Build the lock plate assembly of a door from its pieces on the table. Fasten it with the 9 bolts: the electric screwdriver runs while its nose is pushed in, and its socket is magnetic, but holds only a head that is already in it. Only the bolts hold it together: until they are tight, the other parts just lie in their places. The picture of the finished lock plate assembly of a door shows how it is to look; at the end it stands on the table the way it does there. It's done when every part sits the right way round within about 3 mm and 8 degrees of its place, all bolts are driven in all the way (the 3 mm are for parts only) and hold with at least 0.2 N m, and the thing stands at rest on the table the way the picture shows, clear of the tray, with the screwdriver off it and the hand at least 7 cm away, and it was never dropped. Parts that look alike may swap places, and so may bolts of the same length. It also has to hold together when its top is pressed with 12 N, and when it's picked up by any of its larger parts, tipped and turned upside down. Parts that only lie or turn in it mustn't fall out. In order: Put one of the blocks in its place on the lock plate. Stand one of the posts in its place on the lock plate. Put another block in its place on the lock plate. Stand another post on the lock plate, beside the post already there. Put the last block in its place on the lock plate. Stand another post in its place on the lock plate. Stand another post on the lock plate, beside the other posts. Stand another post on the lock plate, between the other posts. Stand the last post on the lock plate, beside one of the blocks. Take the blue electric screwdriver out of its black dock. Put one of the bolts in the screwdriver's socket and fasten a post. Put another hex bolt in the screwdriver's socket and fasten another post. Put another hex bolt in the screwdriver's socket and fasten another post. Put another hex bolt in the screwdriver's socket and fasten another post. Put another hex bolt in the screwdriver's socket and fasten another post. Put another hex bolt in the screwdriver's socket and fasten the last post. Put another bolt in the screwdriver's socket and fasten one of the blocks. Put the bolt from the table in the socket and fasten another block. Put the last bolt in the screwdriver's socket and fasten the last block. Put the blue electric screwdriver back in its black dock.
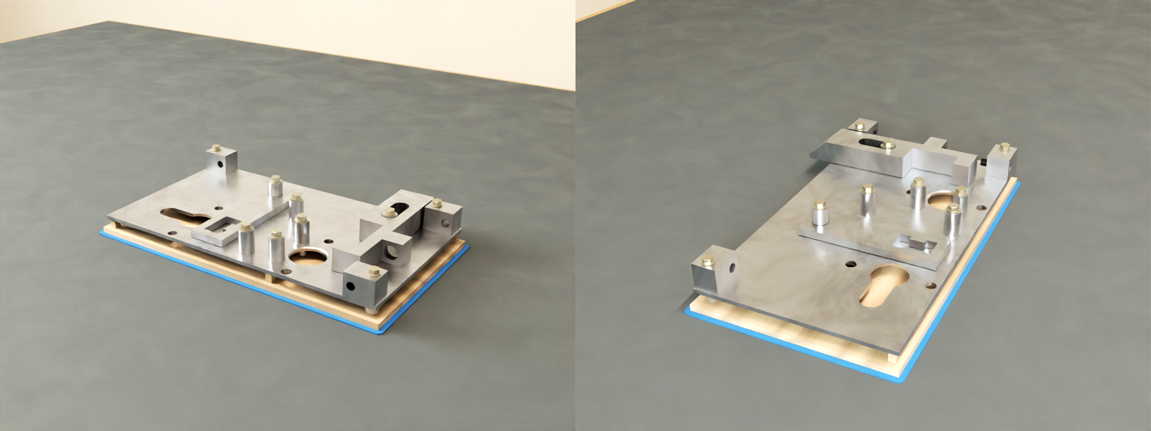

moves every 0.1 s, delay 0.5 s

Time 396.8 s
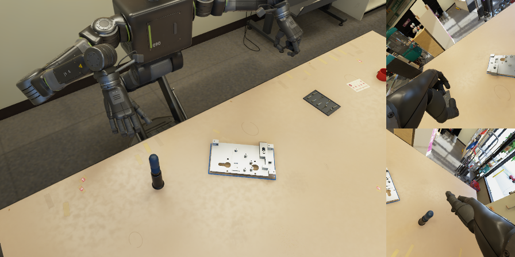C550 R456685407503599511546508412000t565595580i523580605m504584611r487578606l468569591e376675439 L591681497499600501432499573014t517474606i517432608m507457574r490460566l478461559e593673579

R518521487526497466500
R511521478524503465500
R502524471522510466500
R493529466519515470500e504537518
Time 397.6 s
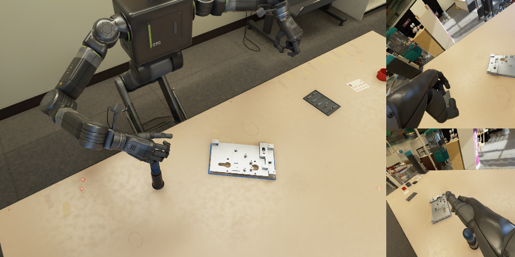C550 R475702404549547573580509441000t565595580i523580605m504584611r487578606l468569591e385703442 L591681496499600501432499573014t517474606i517432608m507457574r490460566l478461559e593675578

R489515490505508495500
R495505497502504498500
R499500501500501500500
R501499501
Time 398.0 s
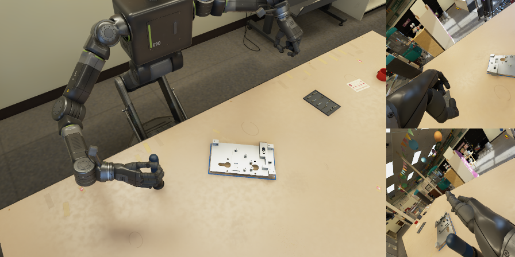C550 R470713391575512565566500425000t565595580i523580605m504584611r487578606l468569591e385712448 L591681496499600501432499573014t517474606i517432608m507457574r490460566l478461559e593675578

hold
hold
hold
hold
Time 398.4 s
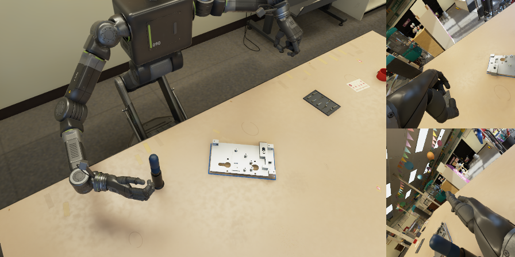C550 R465720385584499554554500416000t565595580i523580605m504584611r487578606l468569591e385716452 L591681496499600501432499573014t517474606i517432608m507457574r490460566l478461559e593675578

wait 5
R503500507
R508501516
R514502524
R517503529
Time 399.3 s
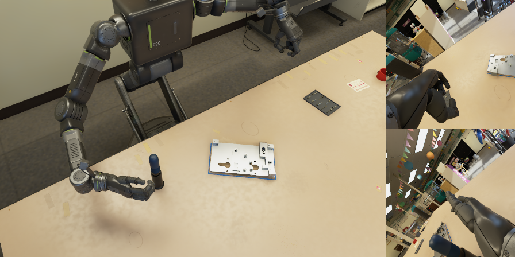C550 R466720385584500555555500416000t565595580i523580605m504584611r487578606l468569591e385716451 L591681496499600501432499573014t517474606i517432608m507457574r490460566l478461559e593675578

R518503532
R516504533
R514503530e490505514
R511503525
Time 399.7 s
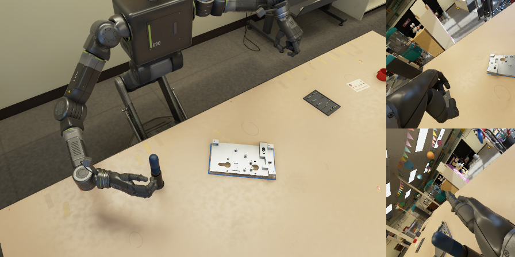C550 R468721389584500555555500416000t565595580i523580605m504584611r487578606l468569591e384717453 L591681496499600501432499573014t517474606i517432608m507457574r490460566l478461559e593675578

R506501519
R500501514
R497500509
R498499504
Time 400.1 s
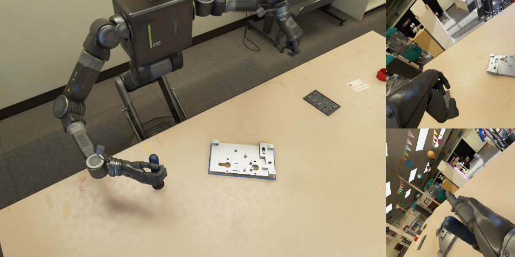C550 R476723403584500554554500416000t565595580i523580605m504584611r487578606l468569591e378722462 L591681496499600501432499573014t517474606i517432608m507457574r490460566l478461559e593675578

hold
Ri500497499m500497498r500497498
Ri499487493m501486492r501487492
hold
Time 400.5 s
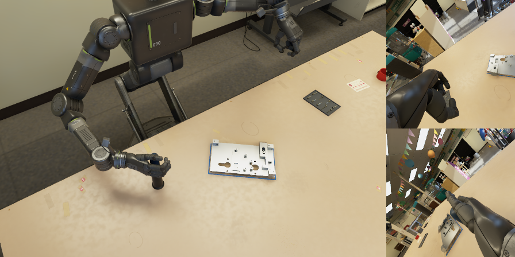C550 R477723409584500554554500416000t565595580i523580605m504584611r487578606l468569592e376722465 L591681496499600501432499573014t517474606i517432608m507457574r490460566l478461559e593675578

Ri500489492m500487491r500488491
Ri500491491m500489490r500490490
Ri500491490m500490490r500491490
Rm500491489r500492489
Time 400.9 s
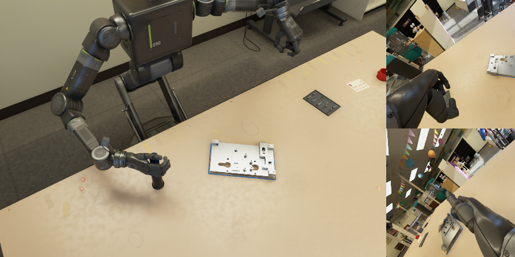C550 R477723409584500555555500416000t565595580i523575603m505579609r487573603l468569592e376722465 L591681496499600501432499573014t517474606i517432608m507457574r490460566l478461559e593675578

Ri500502502m500493489r500501502
Ri500501501m500495492r501500501l501497498
R499500500t499500500i500499498m500499499r502499499l501495495
R500500500i500498498m500499498r501498498l501495496
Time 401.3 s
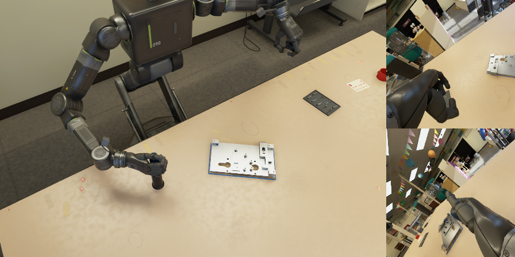C550 R477723409584500555555500416000t565596580i522562592m505562595r488559591l468569592e376722465 L591681496499600501432499573014t517474606i517432608m507457574r490460566l478461559e593675578

R501501500i500497497m500498497r500498497l501496497
R502501499i500497496r500497497l501496498
Ri500497496m500497496r500497496l501496497
Ri500497496m500498496r500497496l500496497
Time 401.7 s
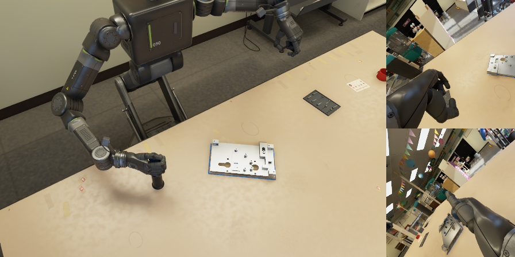C550 R477723410584500555555500416000t565595580i522561592m505557590r488557591l468567589e376722465 L591681496499600501432499573014t517474606i517432608m507457574r490460566l478461559e593675578

Ri500497496m500498496
Rm500498496r500498497
Rm500498496
Ri500497496m500498496r500498497
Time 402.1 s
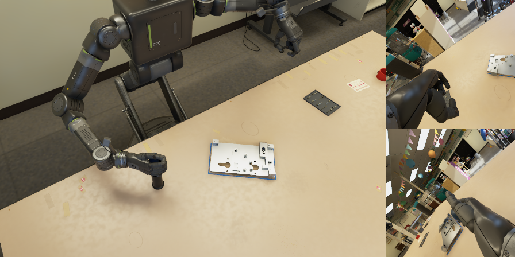C550 R478723409584500555555499416000t565595579i522559590m505556589r488554588l469563587e377723465 L591681496499600501432499573014t517474606i517432608m507457574r490460566l478461559e593675578

Rm500498496
Rm500498496r500498497
R498498499m500498496
R498493499m500498496r500498497
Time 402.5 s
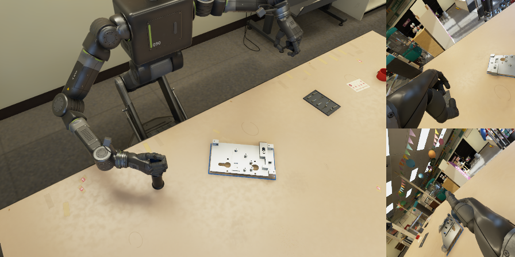C550 R478723409584500555555499416000t566595579i522557589m505554588r488552587l469561586e377723465 L591681496499600501432499573014t517474606i517432608m507457574r490460566l478461559e593675578

R497486499i500498496m500498496
R497478499i500498497m500498496r500498497
R498473500i500498497r500498497l501498499
R499471501m500498496e490484492
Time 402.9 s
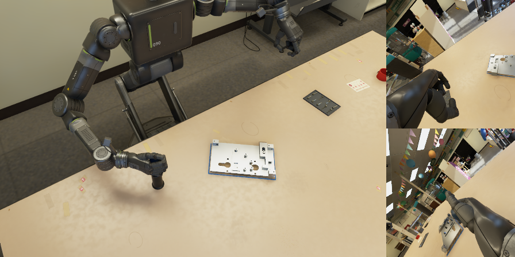C550 R478723409584500555555499416000t566595579i522556588m505553587r488551586l469561585e377723465 L591681496499600501432499573014t517474606i517432608m507457574r490460566l478461559e593675578

R499470500i500498497r500498497
R499470501m500498496l500498499
R499471501r500498497
R500473501i500498496m500498496r500498497
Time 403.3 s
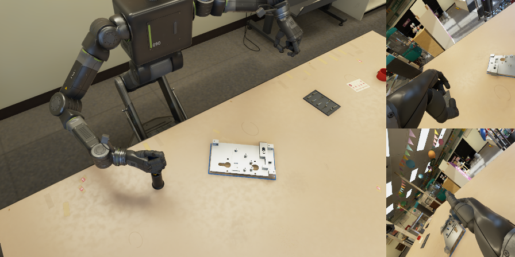C550 R478716409584499555555500416000t566595579i522555587m505551586r488549585l469560585e374720463 L591681496499600501432499573014t517474606i517432608m507457574r490460566l478461559e593675578

R500479501
R499489501i500498496m500498496r500498497l500498499
Rm500498496r500498497
R500499500i500498496l500499499
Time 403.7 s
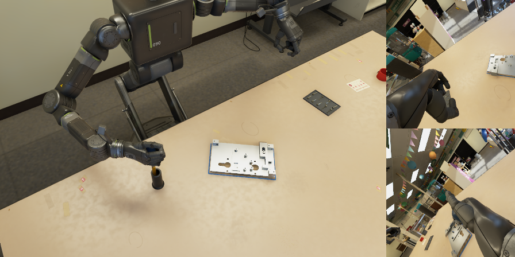C550 R478704409584499555555500416000t566595579i522554587m505550586r488548584l470559585e371714460 L591681496499600501432499573014t517474606i517432608m507457574r490460566l478461559e593675578

Rm500498496r500498497l501499499
Ri500498496r500499497l501499499
Rm500498496r500499497 B500502500
Ri500498496m500498495r500499497l500499499 B500511500
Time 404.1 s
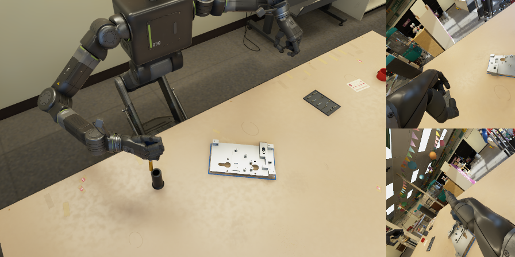C550 R478699409584500555555500416000t567594579i522553586m505548585r488546583l470557583e370711459 L591681496499600501432499573014t517474606i517432608m507457574r490460566l478461559e593675578

Rl500499499 B500524500
Ri500498496r500499497 B500537500
Rr500499497l500499499 B501547500
Ri500498496l500499499 B501555500
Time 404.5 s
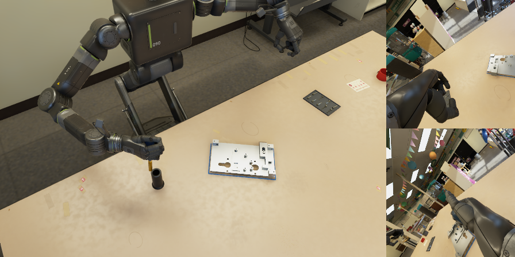C550 R478699409584500555555500416000t567594579i522552586m505547584r488544582l471556582e370711459 L591681496499600501432499573014t517474606i517432608m507457574r490460566l478461559e594675578

Rr500499496 B501560500
Rm500499495l500499499 B500561500
Ri500498496 B500557500
Rm500499495r500499496l500499499 B500551500
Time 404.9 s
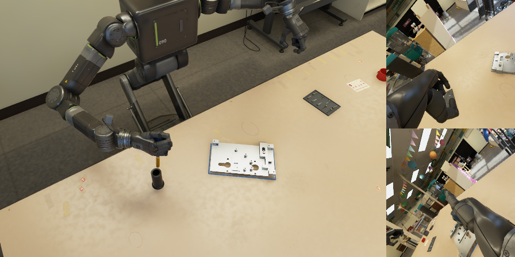C550 R487699415584499555555500416000t567594579i522551586m505546583r488544581l470555582e377711463 L600681502500600501432499573014t517474606i517432608m507457574r490460566l478461559e601675584

Rl500499499 B501544500
Rm500499495 B501533500
Rr500499496l500499499 B500520500
Ri500498495m500499495
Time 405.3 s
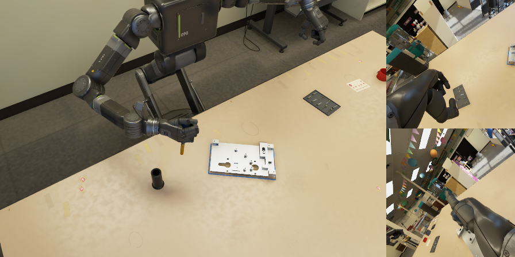C550 R512699431584500555555500416000t567594579i522550585m505546583r488543580l470554581e403711480 L625681518499600501432499573014t517474606i517432608m507457574r490460566l478461559e627675600

hold
Rr500499496l500499499
Rm500499495
hold
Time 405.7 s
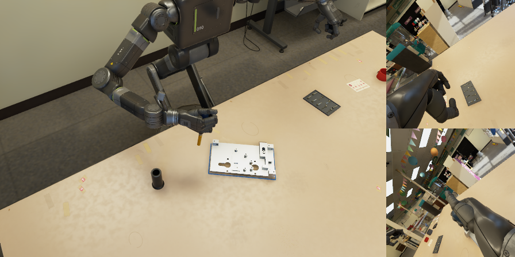C550 R524699438584500555555500416000t567594579i522550585m505545583r488542580l470553581e414711487 L637682526499600500432499573014t517474606i517432608m507457574r490460566l478461559e638675606

Rr500499496l500499499
hold
Ri500498495m500499495
Rr500499496l501499499
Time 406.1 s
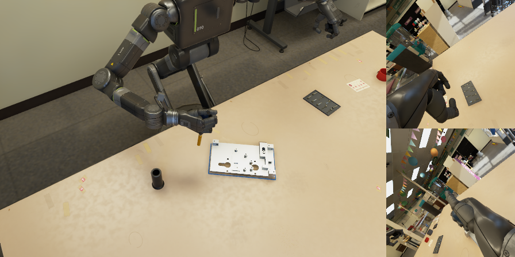C550 R523699438584499554554500416000t567594579i522549585m505544582r488541579l470552580e416711488 L636681525500600501432499573014t517474606i517432608m507457574r490460566l478461559e639675607

hold
Rm500499494
Rr500499496l500499499
hold
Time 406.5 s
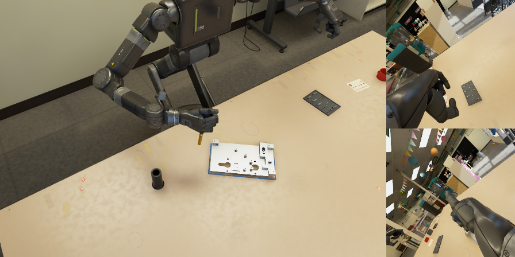C550 R524699438584500555555500416000t567594579i522549585m505544582r488541579l470552580e416711488 L637681526499600501432499573014t517474606i517432608m507457574r490460566l478461559e639675608

hold
Rr500499496l500499499
hold
hold
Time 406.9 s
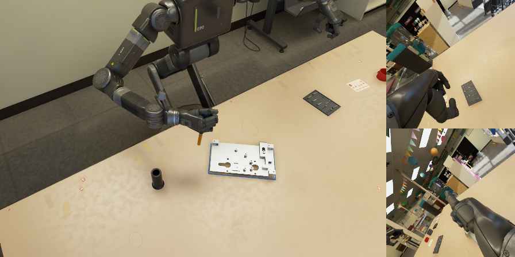C550 R524699438584500555555500416000t567594579i522548585m505543582r488540579l471551580e416711488 L636681526499600501432499573014t517474606i517432608m507457574r490460566l478461559e639675608

hold
Rr500499496
Rl500499498
hold
hold
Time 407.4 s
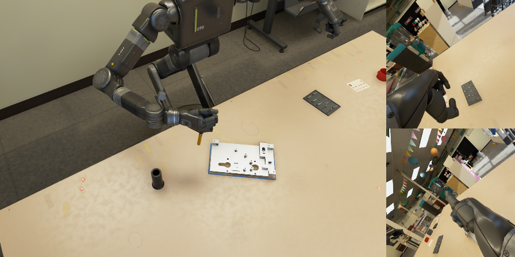C550 R524699438584500555555500416000t567594579i522548585m505543582r488539578l471550579e416711488 L636681526499600501432499573014t517474606i517432608m507457574r490460566l478461559e639675608

hold
Rr500499496
hold
hold
Ri500499495
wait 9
L502499500500501500500t500496500i500504500
L510500498501504499500t500495500i500505500
L519502496502508497500
L525509494503512496500i500503500
L527518494503515495500
L527528495503517494500t500502500l501500500
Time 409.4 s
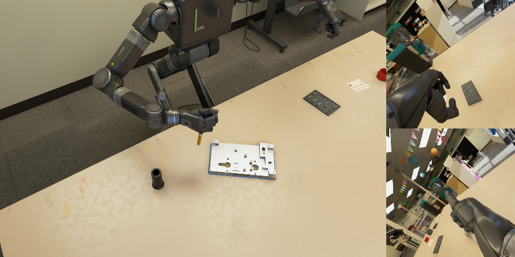C550 R524699438584500555555500416000t567594579i522548584m505543581r488539578l471550579e416711488 L636681526499600501432499573014t517474606i517433608m507457574r490460566l478461559e639675608

L525535495503518493500t501497498i501506498m500500498r500500498l501500499
L523541495503517493500t501491496i502510495m500500497r500500497l501500497
L521545495502516494500t501489495i502511494m500500497
L519549495501515494500t500502502i499495502m499500502r500500502l500500502
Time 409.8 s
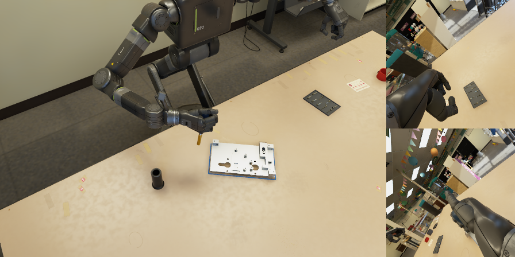C550 R524699438584500554554500416000t567594579i522548584m505543581r488539578l471550579e416711488 L645684523504600504443499582007t517469606i518438608m507457574r490460566l478461559e639676609

L518551495501513495500m499500502r500500502l500500502
L517550497500511495500m500500502
L517550498500509496500m500500501r500500501l500500501
L517551498500507497500
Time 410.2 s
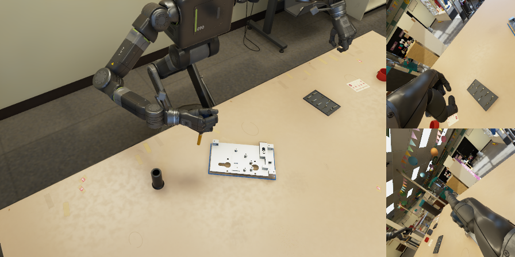C550 R524699438584500555555500416000t567594579i522548584m505543581r488539578l471550579e416711488 L656699521514599507465499594000t518464604i519445605m507457572r490460564l479461557e638680614

L515550497500506498500
L513546497500505498500e498512495
L512539498499503498500
L511534497
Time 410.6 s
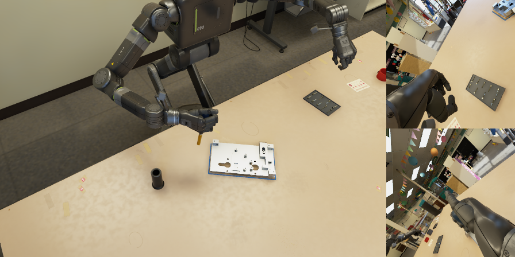C550 R524699438584500554554500416000t567594579i522548584m505543581r488539578l471550579e416711488 L663718519521598505481499598004t518467606i518439608m506457573r490460566l479461559e636684616

L509530497
L507524498
L505518499
L502509500
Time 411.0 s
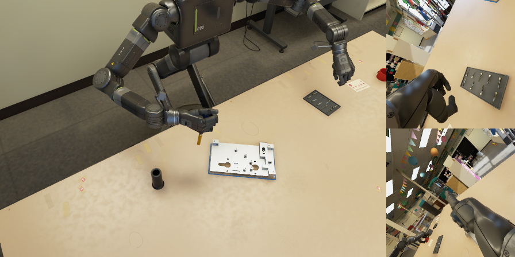C550 R524699438584500554554500416000t567594579i522548584m505543581r488539578l471550579e416711488 L670739518525597504490499599005t518468607i518438608m506457574r490460566l479461560e635690615

hold
hold
hold
hold
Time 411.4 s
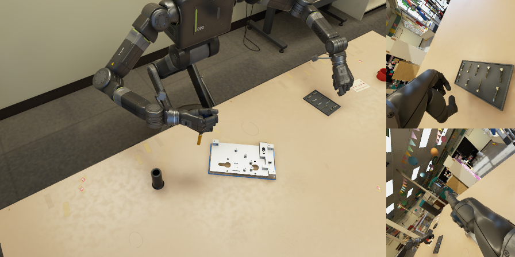C550 R524699438584500554554500416000t567594579i522548584m505543581r488539578l471550579e416711488 L674754516526597503491500600005t518468607i518438608m506457574r490460566l479461560e634696611

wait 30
R502498505499499500500 L496499499500501501500
R506496511499497499500 L489499495500501502500
R511495519499495497500 L481498491500501504500
R515494525498494495500 L475498490499501506500
R518494531498491493500 L471498489499502508500
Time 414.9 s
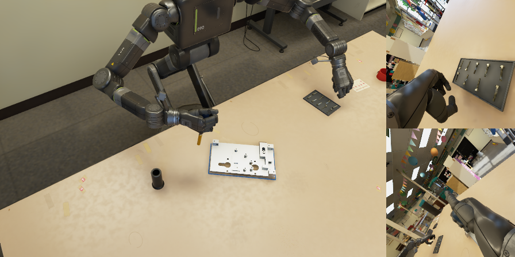C550 R524699438584500555555500416000t567594579i522548584m505543581r488539578l471550579e416711488 L675755516526597503491500600005t518468607i518438608m506457574r490460566l479461560e634696610

R520493537498488492500 L469499488499503511500
R519492538498486490500 L472502488499503512500
R516493536498485489500e524520503 L477506491499503512500
R513495532499485489500 L484511494499502509500
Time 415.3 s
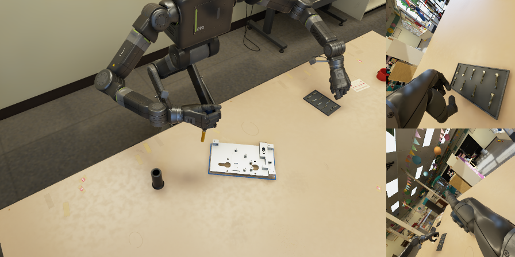C550 R528698445580497560559496420000t567594579i522548584m505543581r488539578l471550579e418714489 L668755513521598502493500600005t518468607i518438608m506457574r490460566l479461560e634697609

R510497528500484490500 L492514497499501505500
R508498524500484490500r500499496 L497511499
R507499521500484489500 L500504501500500500500
R507500519501484489500e537517505 L500500501
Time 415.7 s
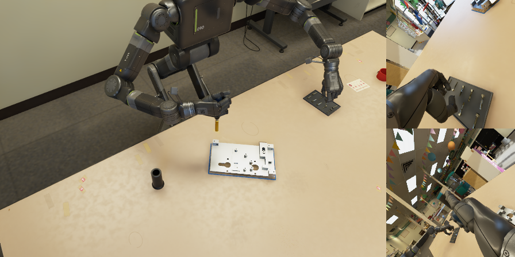C550 R535695461566488574572485433000t567594579i522548584m505543581r488539578l471550579e427723490 L655756508505600500497500600005t518468607i518438608m506457574r490460566l479461560e633699606

R508502518502484490500m500499494
R509502516502484490500r500499495
R511503515502484490500i500499495l500499499
R513504514502484490500e545509505
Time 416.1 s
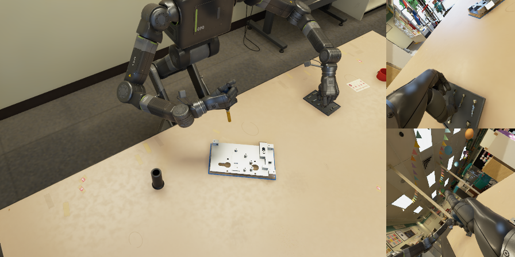C550 R538694471548480585582475448000t567594579i522548584m505543581r488539578l471550579e436729491 L653761507500600499498501600005t518468607i518438608m506457574r490460566l479461560e632702605

R515505515503483490500i500499495
R521506517503483491500l500499498
R527506520503484491500
R531506523503486492500i500499495
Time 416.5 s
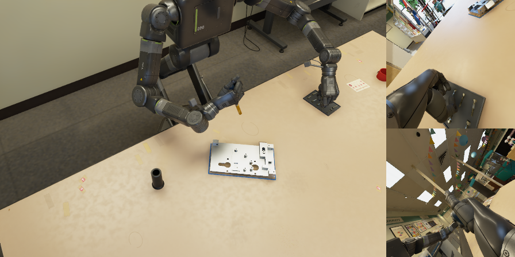C550 R542695479520470593587462469000t567594579i522548584m505542581r488538577l471549579e455735492 L654761508500600500498500600005t518468607i518438608m506457574r490460566l479461560e632702605

R532506525503489494500
R529505525501493496500
R525504523500496498500
R520503519 L498498500
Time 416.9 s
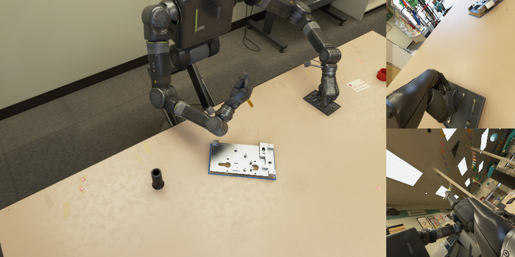C550 R550698486492464593587451488000t567594579i521547584m505542581r488538577l471549578e475736494 L654761507500600500498500600005t518468607i518438608m506457574r490460566l479461560e632702605

R515502514
R509501508
hold
R499499501
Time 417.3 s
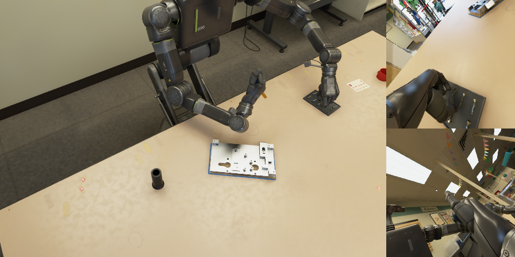C550 R563701496479462590584446497000t567594579i521547584m505542581r488538577l471549578e490735498 L654761508500600500498500600005t518468607i518438608m506457574r490460566l479461560e632702605

R498498501500500499500
hold
hold
hold
